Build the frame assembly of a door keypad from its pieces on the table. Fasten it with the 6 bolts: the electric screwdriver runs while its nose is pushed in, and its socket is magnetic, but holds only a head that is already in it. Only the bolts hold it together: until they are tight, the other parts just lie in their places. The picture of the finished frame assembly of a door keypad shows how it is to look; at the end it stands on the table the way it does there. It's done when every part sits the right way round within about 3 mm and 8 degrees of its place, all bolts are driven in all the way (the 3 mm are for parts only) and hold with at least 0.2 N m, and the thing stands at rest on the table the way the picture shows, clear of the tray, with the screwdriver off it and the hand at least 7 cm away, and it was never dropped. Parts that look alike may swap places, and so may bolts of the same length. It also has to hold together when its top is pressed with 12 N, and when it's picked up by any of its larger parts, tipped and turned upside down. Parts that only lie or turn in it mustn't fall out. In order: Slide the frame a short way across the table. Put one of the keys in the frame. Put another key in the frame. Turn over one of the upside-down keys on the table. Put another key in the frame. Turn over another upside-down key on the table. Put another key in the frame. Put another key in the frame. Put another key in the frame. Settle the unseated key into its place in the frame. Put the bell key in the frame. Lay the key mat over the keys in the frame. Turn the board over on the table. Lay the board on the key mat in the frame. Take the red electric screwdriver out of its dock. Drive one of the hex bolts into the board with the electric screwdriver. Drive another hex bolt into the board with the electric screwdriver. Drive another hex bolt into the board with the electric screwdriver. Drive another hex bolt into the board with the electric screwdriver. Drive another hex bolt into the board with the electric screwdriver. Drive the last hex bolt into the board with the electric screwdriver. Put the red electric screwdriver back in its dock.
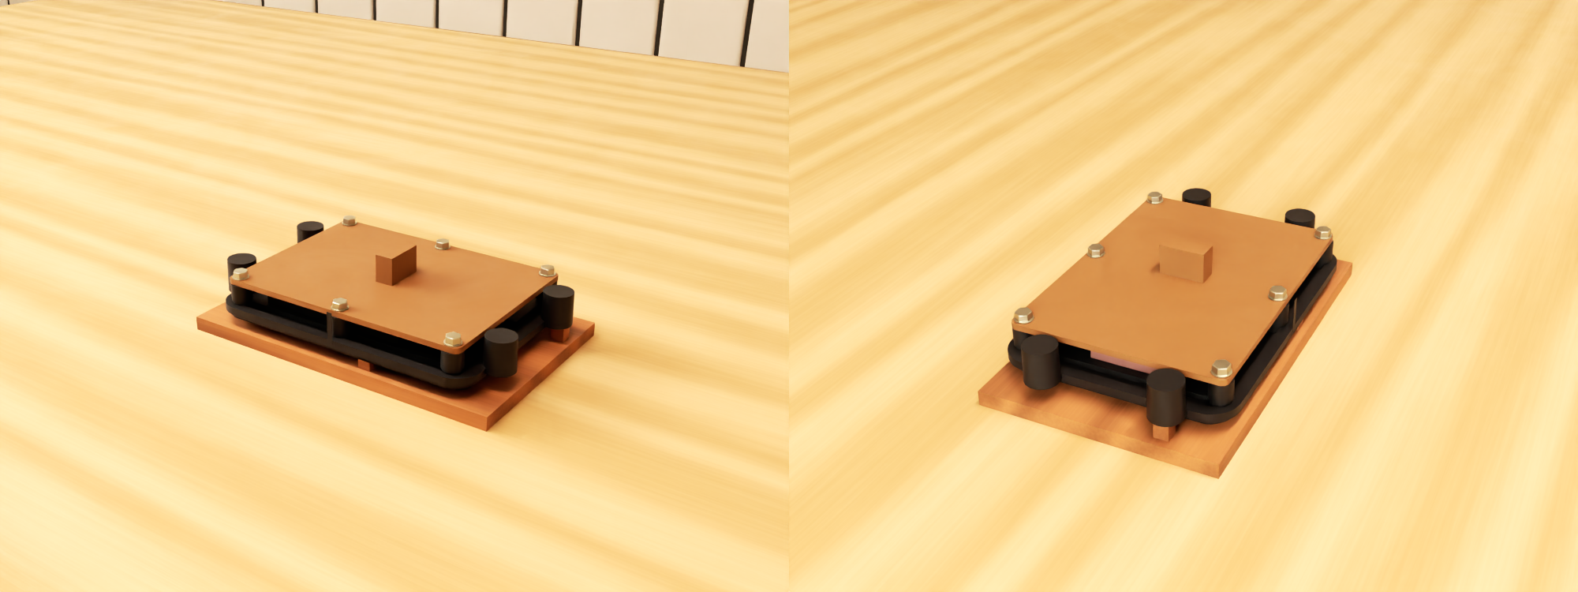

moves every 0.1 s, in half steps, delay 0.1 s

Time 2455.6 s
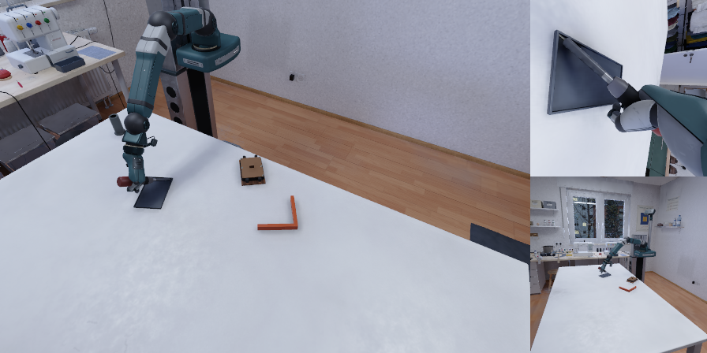C545 R386685418443580484550520416000t535565602i521540565m506540564e417583517

hold
R496500501498500501500i501509494
Rm500506495
R496500501
hold
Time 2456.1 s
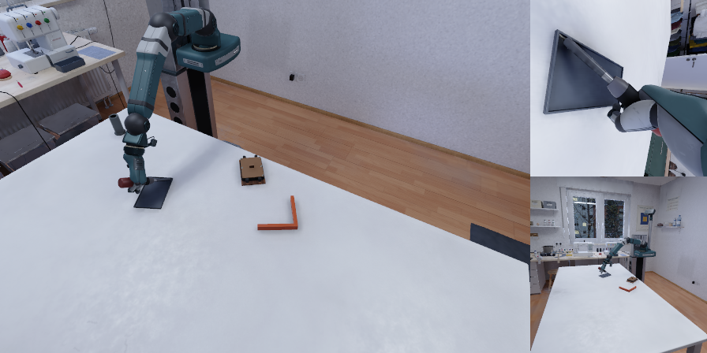C545 R387685417442580484552521417000t535565602i520540564m505540564e417584517

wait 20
Rm500505495
hold
hold
hold
hold
hold
hold
hold
hold
hold
hold
Ri501510495
hold
hold
hold
hold
hold
hold
Rm501505495
hold
hold
hold
